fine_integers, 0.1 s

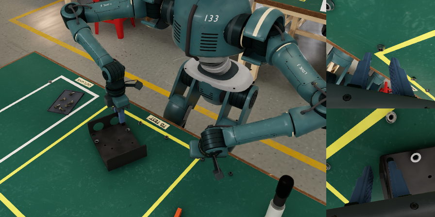R 361 -163 43, 0 0 -100, 36 93 0, 26. L 334 200 51, -38 -32 -87, 64 -77 0, 30. Base. Camera 964 535 867, -59 -47 -65, -62 79 -1
36088,-16293,4251,-5756,-30862,-11,2616,33370,19976,5104,27072,9742,-7236,2976,0,0,0

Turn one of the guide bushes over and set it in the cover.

36087,-16293,5251,-5758,-30866,-14,2616,33133,19790,4604,27071,9742,-7235,2407,-10,-1,0
